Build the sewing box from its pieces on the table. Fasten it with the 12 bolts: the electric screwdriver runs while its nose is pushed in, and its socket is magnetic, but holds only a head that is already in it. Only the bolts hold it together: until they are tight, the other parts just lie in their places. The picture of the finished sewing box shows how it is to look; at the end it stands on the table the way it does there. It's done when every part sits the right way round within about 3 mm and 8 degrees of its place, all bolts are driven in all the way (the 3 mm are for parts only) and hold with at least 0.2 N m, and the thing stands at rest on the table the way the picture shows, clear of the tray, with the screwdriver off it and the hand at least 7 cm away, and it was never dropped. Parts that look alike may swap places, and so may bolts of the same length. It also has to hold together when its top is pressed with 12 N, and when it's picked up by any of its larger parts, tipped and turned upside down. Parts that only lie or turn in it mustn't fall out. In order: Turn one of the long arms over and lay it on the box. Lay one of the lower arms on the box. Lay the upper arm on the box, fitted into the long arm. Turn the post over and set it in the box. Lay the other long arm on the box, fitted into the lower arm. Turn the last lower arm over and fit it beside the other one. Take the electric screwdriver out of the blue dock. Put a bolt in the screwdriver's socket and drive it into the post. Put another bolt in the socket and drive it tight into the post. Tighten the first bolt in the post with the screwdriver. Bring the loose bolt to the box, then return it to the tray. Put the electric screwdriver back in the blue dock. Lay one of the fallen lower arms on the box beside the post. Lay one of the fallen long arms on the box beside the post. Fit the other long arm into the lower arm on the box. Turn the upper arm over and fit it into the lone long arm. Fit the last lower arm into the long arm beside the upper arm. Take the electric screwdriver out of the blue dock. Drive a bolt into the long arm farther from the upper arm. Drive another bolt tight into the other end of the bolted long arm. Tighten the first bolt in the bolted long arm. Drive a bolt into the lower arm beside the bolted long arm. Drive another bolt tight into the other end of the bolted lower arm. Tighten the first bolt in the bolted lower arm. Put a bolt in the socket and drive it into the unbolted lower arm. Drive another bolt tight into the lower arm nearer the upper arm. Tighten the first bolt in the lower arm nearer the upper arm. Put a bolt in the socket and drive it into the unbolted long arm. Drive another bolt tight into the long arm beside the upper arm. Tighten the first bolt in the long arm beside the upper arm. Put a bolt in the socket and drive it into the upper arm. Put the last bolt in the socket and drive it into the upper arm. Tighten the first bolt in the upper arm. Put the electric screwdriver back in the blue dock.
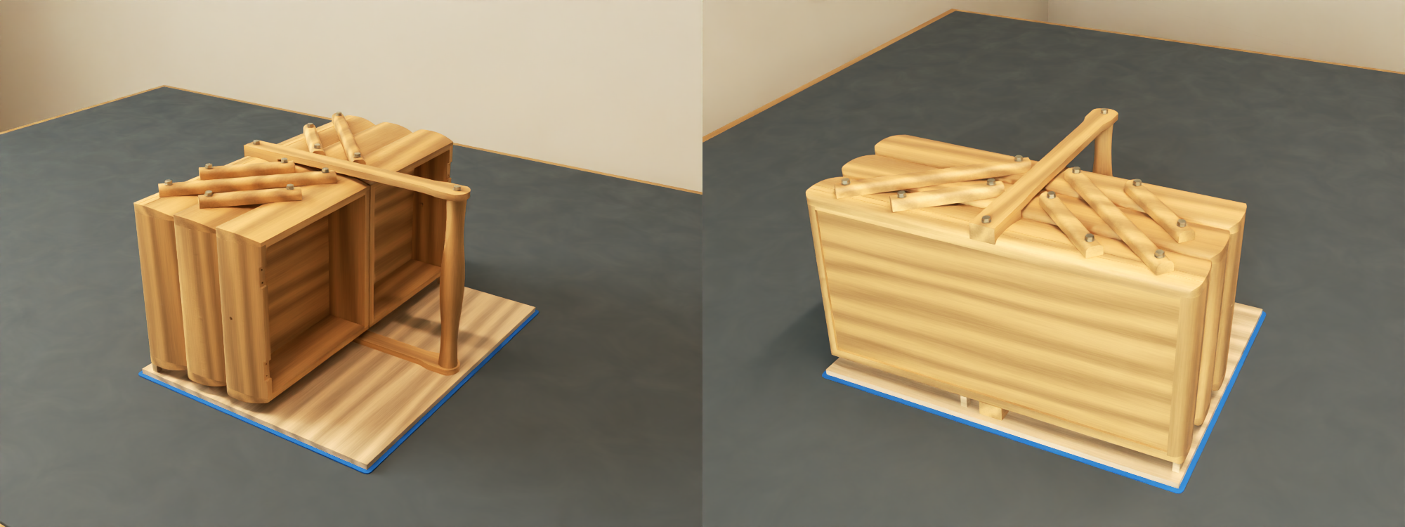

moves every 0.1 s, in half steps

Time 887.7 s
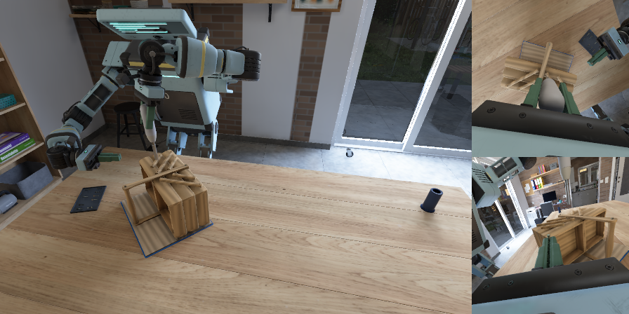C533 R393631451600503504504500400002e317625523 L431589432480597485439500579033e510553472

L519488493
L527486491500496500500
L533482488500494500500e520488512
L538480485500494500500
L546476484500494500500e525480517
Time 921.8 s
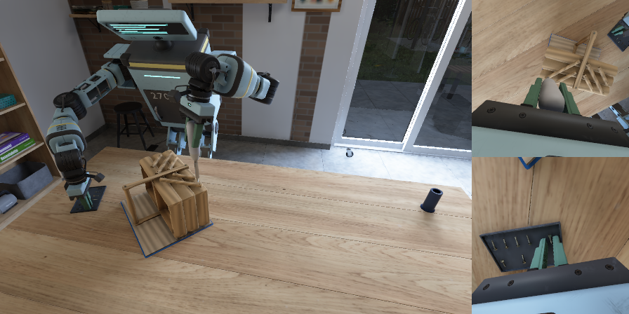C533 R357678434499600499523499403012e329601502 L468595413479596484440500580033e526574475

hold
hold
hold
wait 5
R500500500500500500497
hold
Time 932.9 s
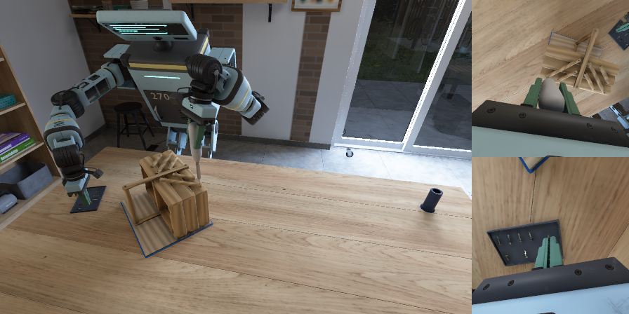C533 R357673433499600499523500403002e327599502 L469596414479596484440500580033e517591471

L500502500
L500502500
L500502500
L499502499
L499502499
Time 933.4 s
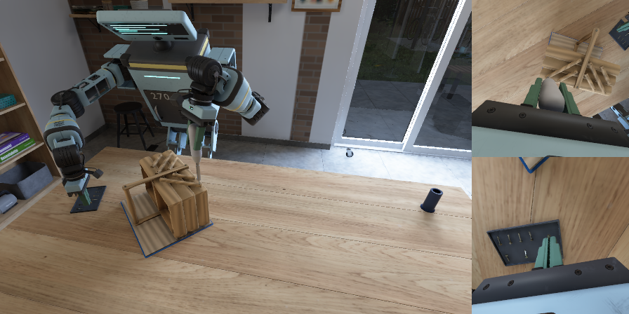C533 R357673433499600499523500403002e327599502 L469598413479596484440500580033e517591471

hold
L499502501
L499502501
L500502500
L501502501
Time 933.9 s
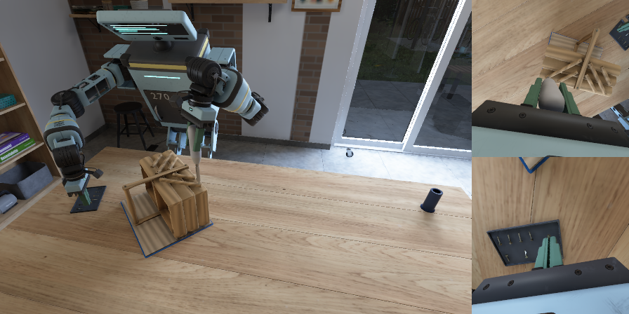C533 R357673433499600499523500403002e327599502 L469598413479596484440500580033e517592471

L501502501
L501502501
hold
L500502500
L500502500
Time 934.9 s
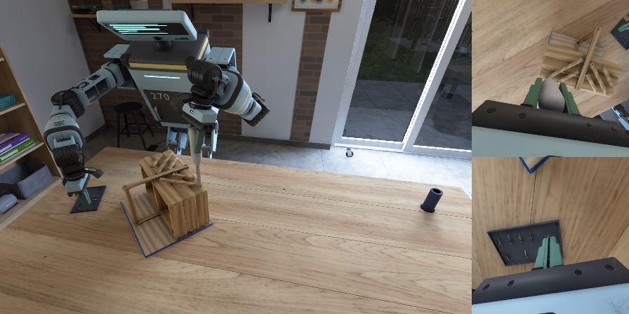C533 R357673434499600499523500403002e327599502 L469600414479597484440500580033e517593472

hold
hold
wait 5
Le487512498
hold
L499500499
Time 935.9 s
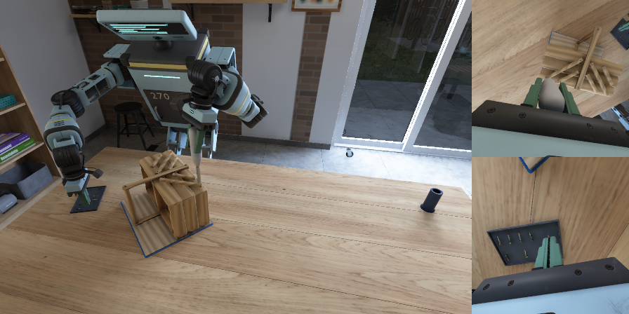C533 R357673433499600499523500403002e327598502 L469600414479596484440500580033e516594472

hold
hold
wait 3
L501498499
hold
L501500501
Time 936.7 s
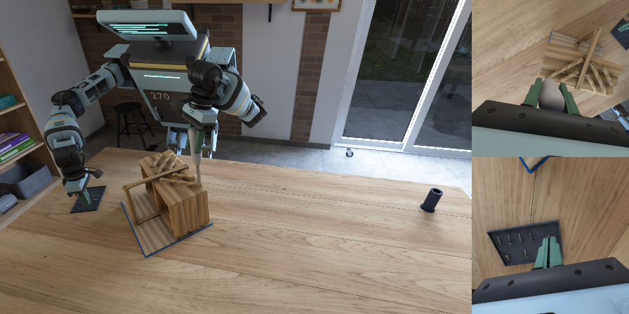C533 R357673433499600499523500403002e327599502 L469600413479597485440499580033e516594471

hold
L500500503
L497500503
hold
L497500500
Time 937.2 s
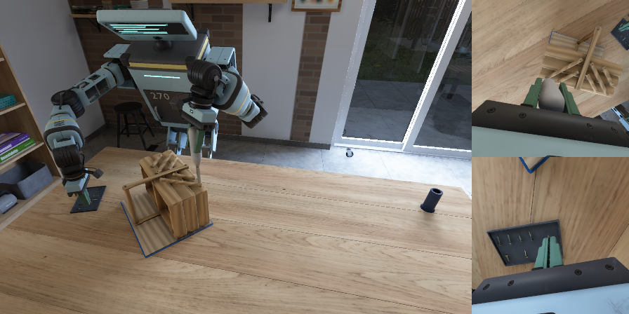C533 R357673433499600499523500403002e327599502 L469600414479596484440500580033e516595472

L496500499
L497500497
L500500497
L503500497
hold
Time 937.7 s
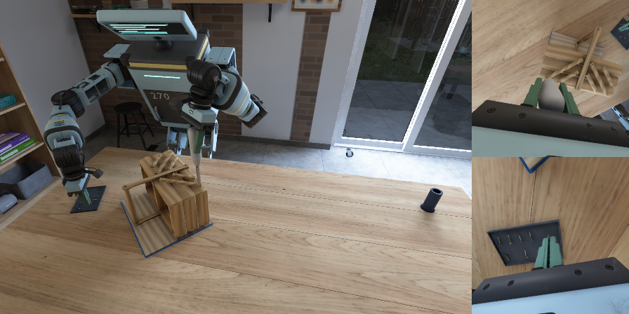C533 R357673434499600499523500403002e327599502 L469600413479597485440500580033e516594471

L503500500
L503500503
hold
L499500501
hold
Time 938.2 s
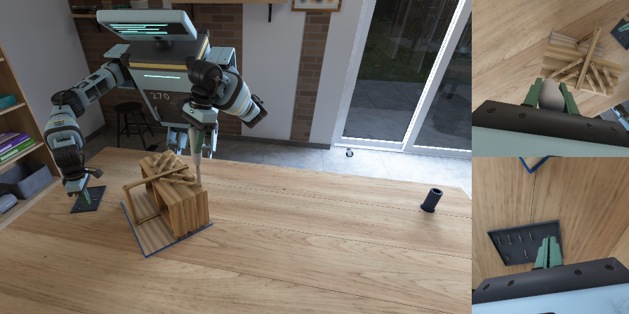C533 R357673434499600499523500403002e327599502 L469600414479596484440500580033e516595472

hold
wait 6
L499502499
L499506499
L500508500
L500510500
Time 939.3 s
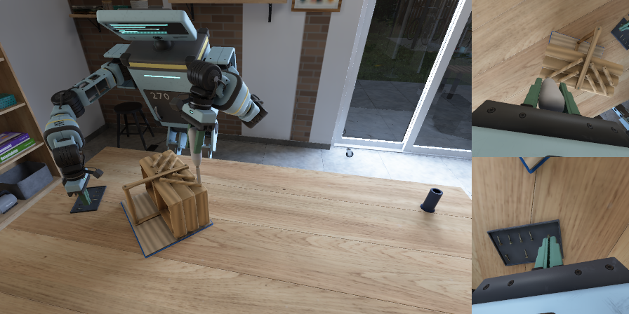C533 R357673434499600499523500403002e327599502 L469600414479597484440500580033e516595472

hold
L499508499
L499510499
hold
L500510500
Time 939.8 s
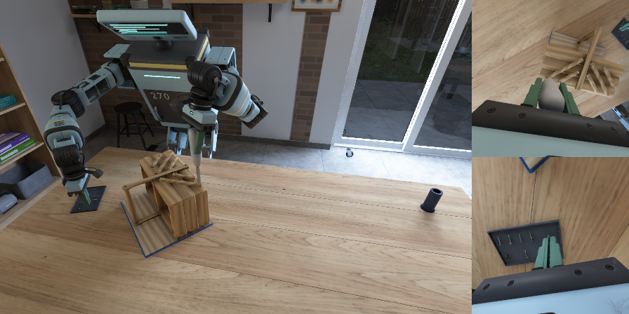C533 R357673434499600499523500403002e327599502 L469601414479597484440500580033e516595472

L500510500
hold
L499510499
L499512499
hold
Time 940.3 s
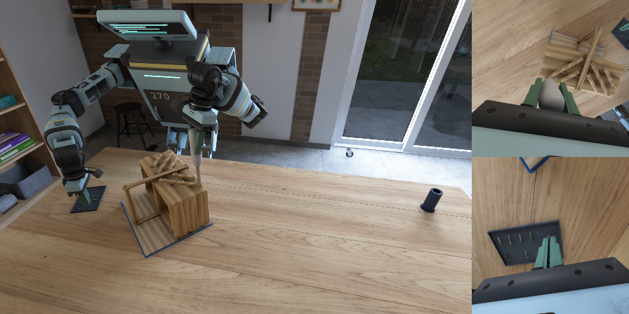C533 R357673434499600499523500403002e327599502 L469601414479596484440500580033e516595472

hold
hold
hold
hold
hold
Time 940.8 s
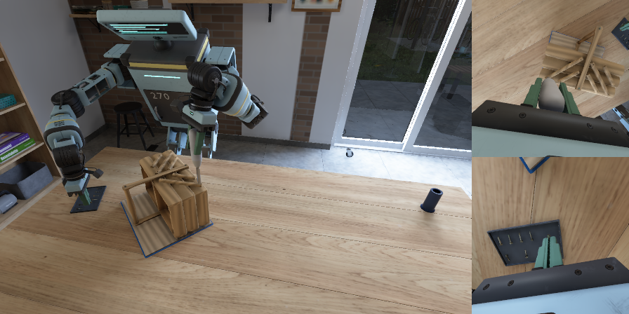C533 R357673434499600499523500403002e327599502 L469602414479596484440500580033e516595472

hold
hold
L500510500
L500512500
hold
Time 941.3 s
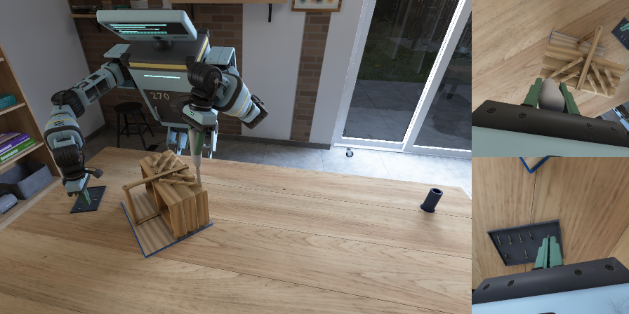C533 R357673434499600499523500403002e327599502 L469602414479596484440500580033e516596472

L499506499
L499496499
L499490499
L500488500
L500486500e504486499
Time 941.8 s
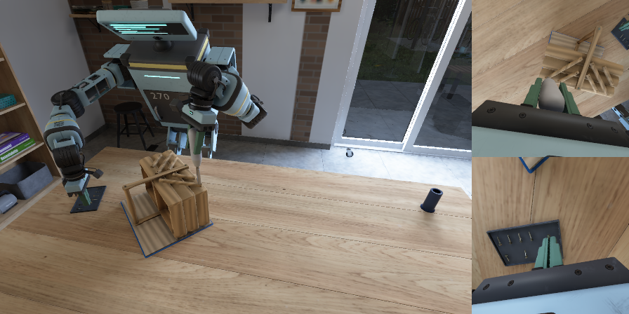C533 R357673433499600500523500403002e327599502 L469601413479597485440500580033e516595472

L500486500
L501494501e507490502
hold
hold
hold
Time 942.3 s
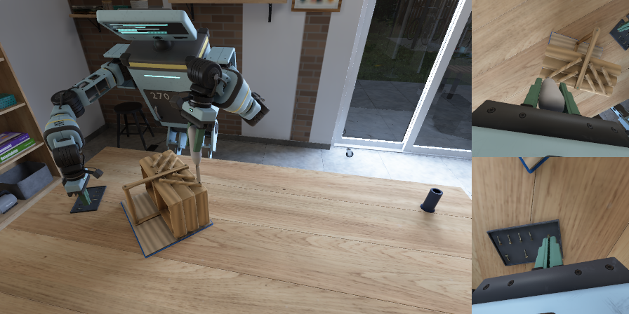C533 R357673433499600499523500403002e327599502 L469599413479596484440500580033e517592472

L500498500
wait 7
R500498500500500497500 L500494500
R501492501501500496500 L500488500e504486499
R504484501502500490500 L497478503e507476499
R510476504503500483500 L490470507e504470499
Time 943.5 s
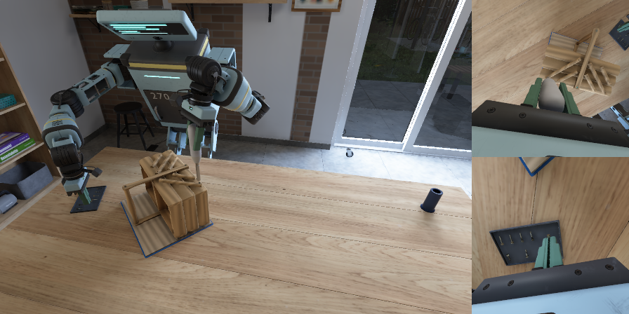C533 R358671434503600500523500403002e326598502 L469597414479597484440500580033e518590471

R513470507505500476500 L471470514e499466496
R518470510508498470500 L449478524e494468494
R521468510509498466500 L431486533e492466494
R524464510508498465500 L421488537e487460496
R524466513506498463500 L419492539e483456494
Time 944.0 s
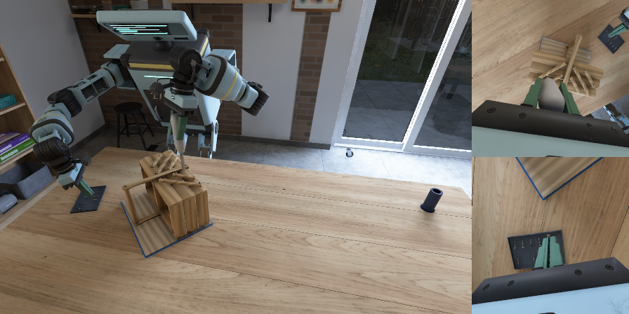C533 R363662436530595507524500403002e323598504 L454592420479597484440500580033e516580470

R524468513508498465500 L420494541e480452494
R522468515509498466500 L419496539e470460492
R527464513508498465500 L417490538
R527470516508498465500 L416494539
R528468515508500465500 L417496541
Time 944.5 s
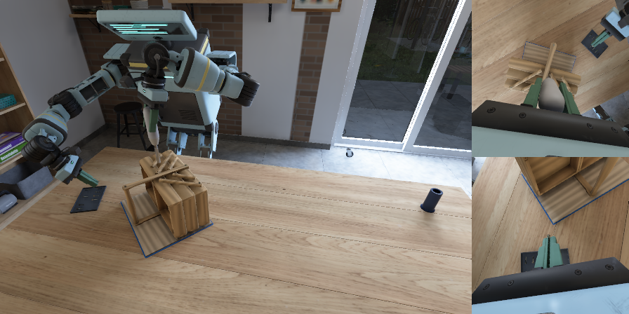C533 R369653440559579515526499403002e321602506 L431591430479596484440500580033e506572467

R529468516509498466500 L419494539e441486490
R529470516509498466500 L419494539
R531472518509498463500 L419492539
R529470516509498463500 L419492539500500500500
R529472516509498466500 L419494539
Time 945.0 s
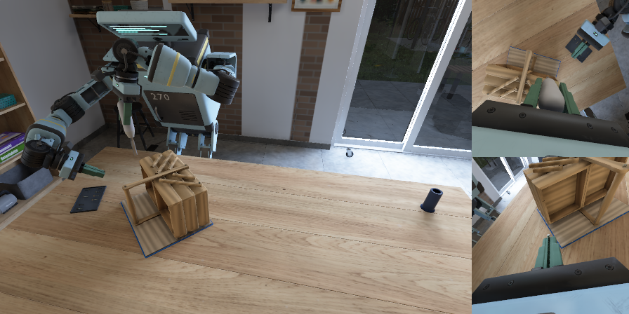C533 R377645445581554523527500404002e321608508 L409589440479597484440500580033e488569465

R531470515509498466500 L417494538
R531470515511498465500 L424494534e435484510
R531472515511498465500 L437498530
R529470513508500465500 L456502520
R529474513509500466500 L477508511
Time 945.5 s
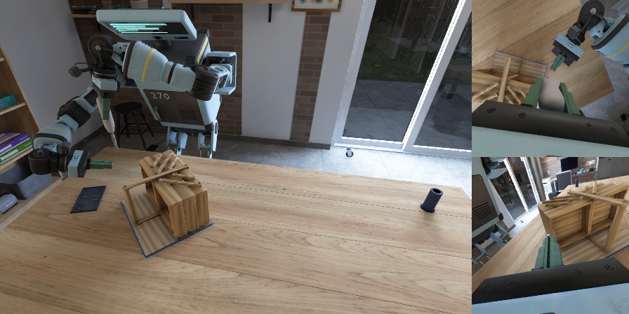C533 R385637449593523528528500404002e325614509 L390589448480597484440500580033e472566467

R528472512508498470500 L491502505
R529476510508498476500
R524480508505498485500
R517488506503500492500 L500498500
R510494504
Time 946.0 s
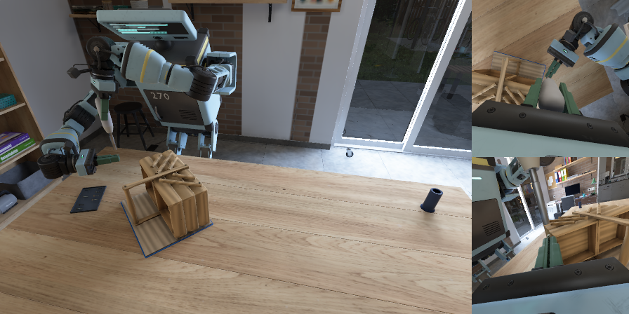C533 R392631451595503529529500404002e328618510 L389590449479597484440500580033e471567467

hold
hold
hold
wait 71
L504504504
L508512509
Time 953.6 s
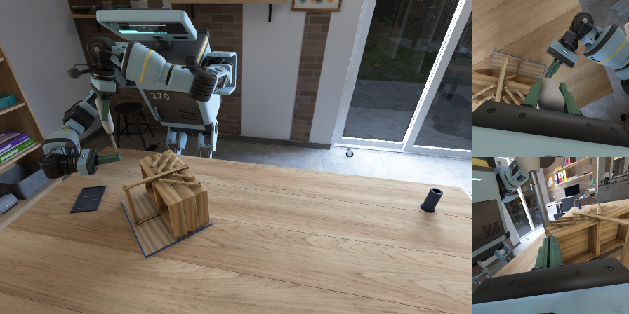C533 R392631452596503529529500404002e328619511 L389591450479597484440500580033e471567467

L508516506
L503516503
L500516500
R500498500 L500516500
L501512501
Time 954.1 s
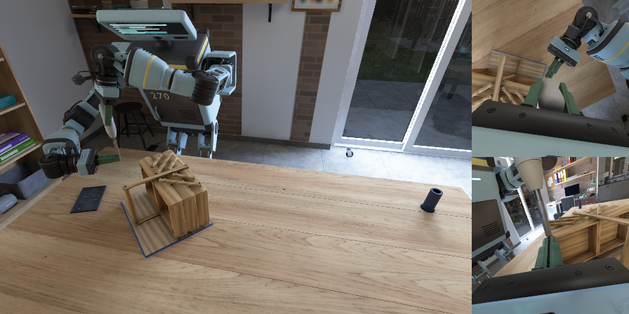C533 R392631452596504529529500404002e327619511 L390595450479597484440500580033e473570466

L501510501
L500512500501500499500
L500512500
L499512501
L500512503
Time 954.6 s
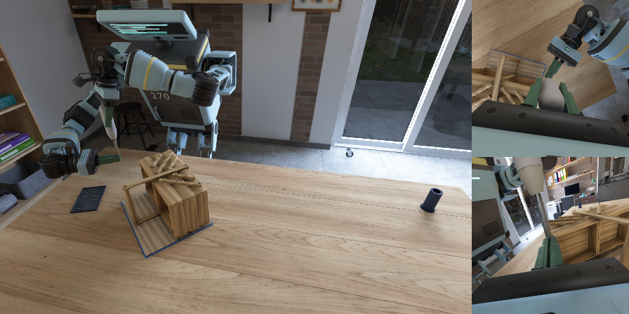C533 R393631452596504529529500404002e327619511 L390597450479597484440500580033e473571466

R500496500500500497507 L501510501
R500496500 L500510500
L500510500
hold
hold
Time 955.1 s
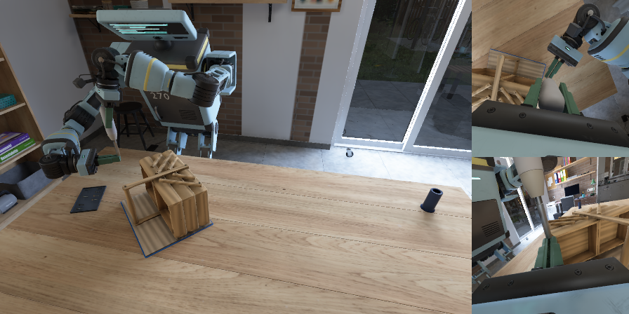C533 R392631452596503529529500404002e328619511 L390598450479597484440500580033e473572466

hold
hold
hold
hold
hold
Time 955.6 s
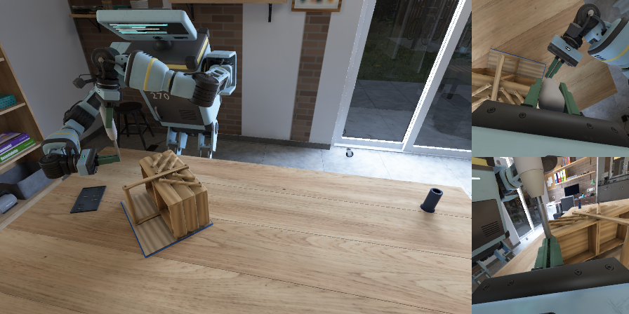C533 R392631452596504529529500404002e327619511 L390598450479597484439500580033e473572466

hold
hold
L500502500
L501496501
L501496501
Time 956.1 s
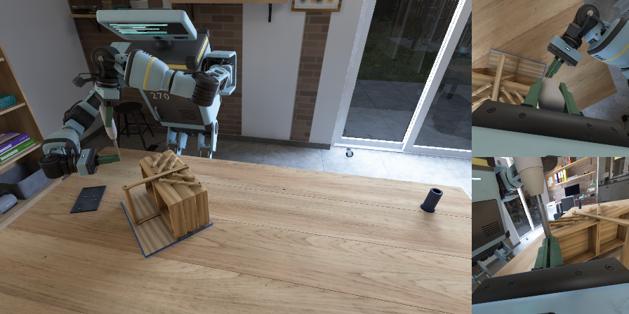C533 R393631452596503529529500404002e328619511 L390596450480597484440500580033e473571466

R500498500500500500523
R500500500 L500502500
hold
hold
hold
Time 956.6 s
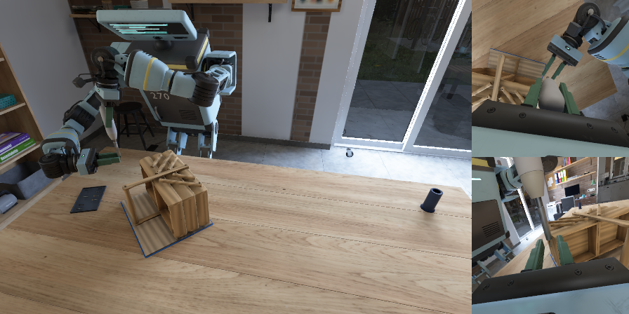C533 R393631452596503529529500404025e328619511 L390597450480597485440500580033e473571466

hold
L500492500
R497502500 L501478499
R490500498 L506464497
R482500495499500501500 L520464486e516476499
R472502494497500506500e492490497 L539474474
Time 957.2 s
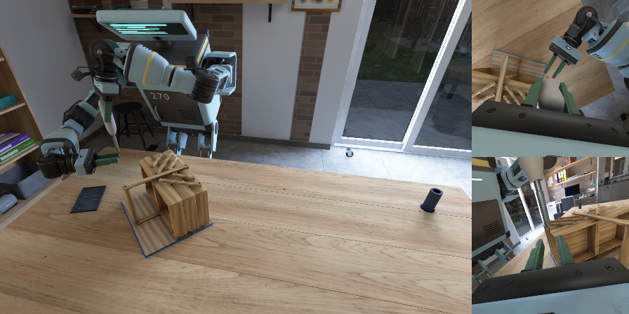C533 R390631451596504529529499404025e327619510 L392591449480597485440500580033e474568466

R466510494497502514500 L560488459
R462506492494504523500 L575492448
R462528501495504530500 L583510442
R459522501491504534497 L582502441
R457526505491506537500 L580502442
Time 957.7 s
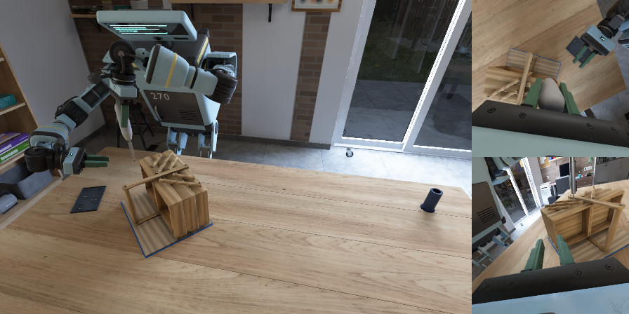C533 R380635450593526525526500404023e320613512 L412591435480597485440500580033e490569465

R459528506491506537497 L582502444
R459528509491506537500 L580502445
R460528511492506538497 L576506446
R462530512492506538500 L560510456
R463528511494504537497 L540512472
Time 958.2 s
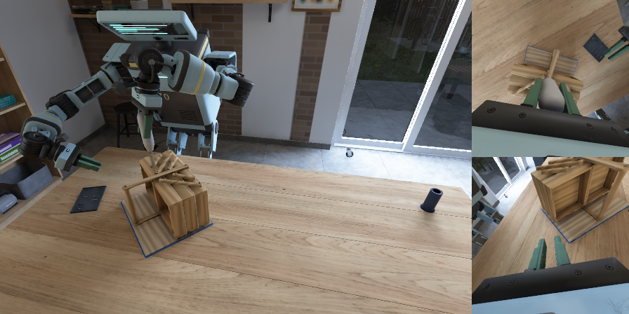C533 R369643452579559516521499402017e309607518 L432593421480597485440500580033e503572466

R462532512494504537500 L520510486
R464532512492506538500 L506508494
R466536513495506538500 L500504500
R466536513495506538500
R469536514495506538500
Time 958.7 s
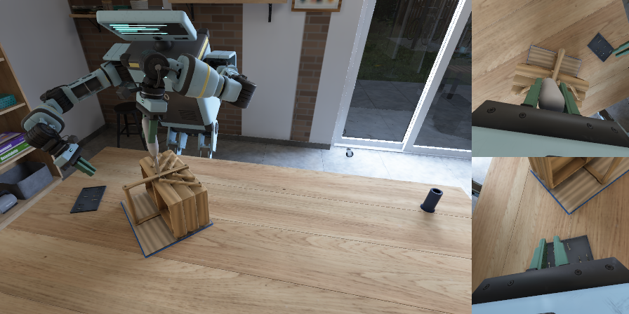C533 R359653455554584508516499401014e302602522 L435595419480597485440500580033e505574467

R470536515495504538503
R470536512496504537500
R471538511496506537497
R473540509498506538500
R473540509498506538500
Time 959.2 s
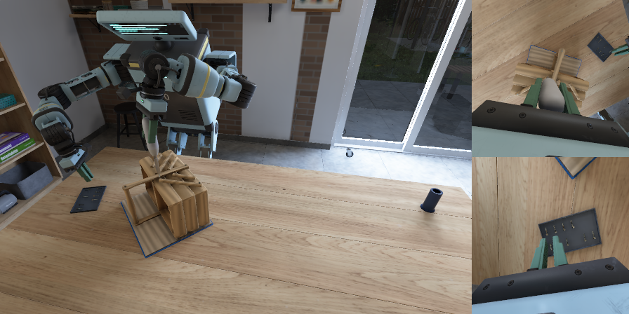C533 R351663458522598502511500401012e301599523 L435595419480597485440500580033e505574467

R479538507497504534500
R483534505498504527500
R487526504498502518500
R491518503500500511500
R499510501
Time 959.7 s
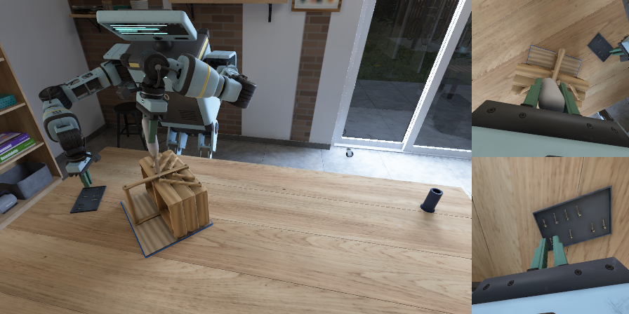C533 R347671459500600499508499400012e303600521 L435595419480597485440500580033e505574467

hold
hold
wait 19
R497504500500498500500
R493512501500492500500
R490518501500488500500
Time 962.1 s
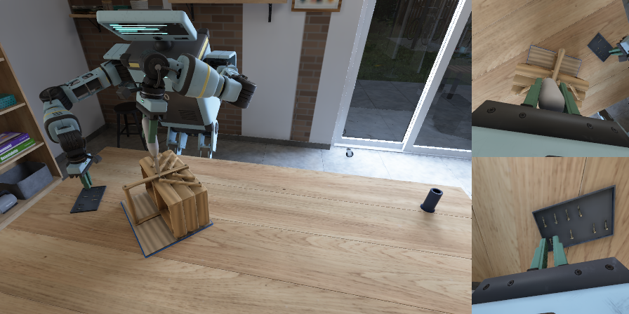C533 R346673459500600500511500401012e303601521 L435595419480597485440500580033e505574467

R492518500500490500500
R494514500500494500500
R499508499500496500500
R500504497
R501502496
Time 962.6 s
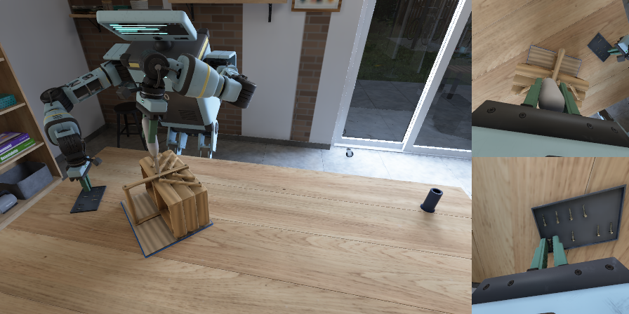C533 R345676459500600500516500401012e304602521 L435595419480597485440500580033e505574467

R500502494
R502500493
R502500493
R500500492
R500500494
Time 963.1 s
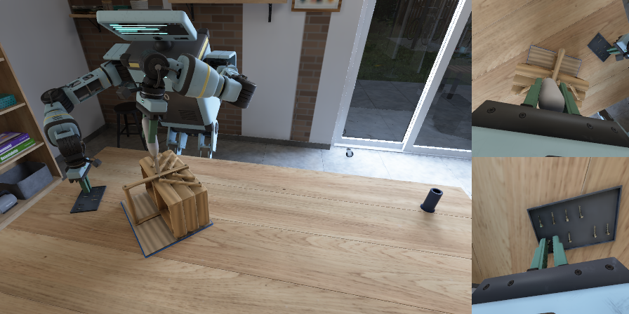C533 R345676457500600500516500401012e305602520 L435595419480597485440500580033e505574467

R501498499
R503492500
R506484503
R507480504
R507480504
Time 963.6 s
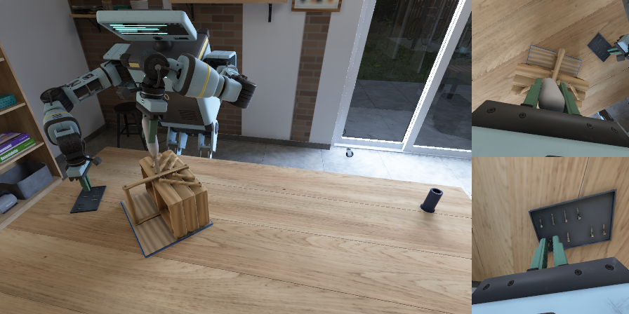C533 R346674457500600500516500401012e305601519 L435595419480597485440500580033e505574467

R504486504
R503494503
hold
hold
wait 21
R499500501
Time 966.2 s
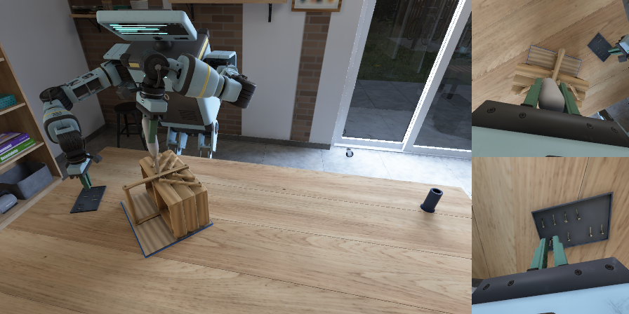C533 R347672457500600500516500401012e304601520 L435595419480597485440500580033e505574467

R496502501
R494504500
R492506500500502500500
R490506501
R490506501
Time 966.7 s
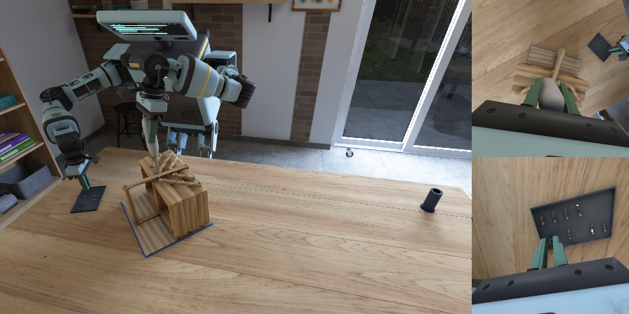C533 R345673458500600500516500401012e304601520 L435595419480597485440500580033e505574467

R492506500
R492506500
R492506500
R492506500
R492508500
